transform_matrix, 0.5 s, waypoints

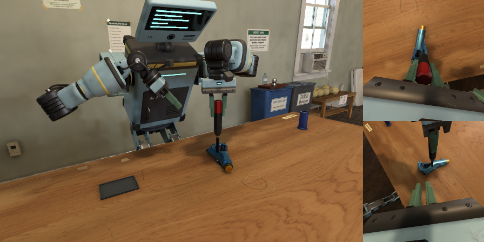R 442 -102 974, 27 58 -77, 91 -42 0, 12. L 548 2 950, 1 0 -100, -50 -87 0, 28. Base. Camera 1115 -438 1143, -85 44 -29, 47 88 -5
right matrix: 0.327 0.906 0.267 0.442 0.696 -0.422 0.581 -0.102 0.639 -0.005 -0.769 0.974; gripper: 0.012
left matrix: 0.869 -0.495 0.007 0.548 -0.495 -0.869 -0.002 0.002 0.007 -0.002 -1.000 0.950; gripper: 0.028
base: 0.000 0.000 0.000

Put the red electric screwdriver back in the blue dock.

right matrix: 0.328 0.906 0.267 0.443 0.696 -0.423 0.581 -0.102 0.639 -0.005 -0.769 0.974
left matrix: 0.868 -0.497 0.004 0.549 -0.497 -0.868 -0.001 0.002 0.004 -0.001 -1.000 0.945; gripper: 0.001
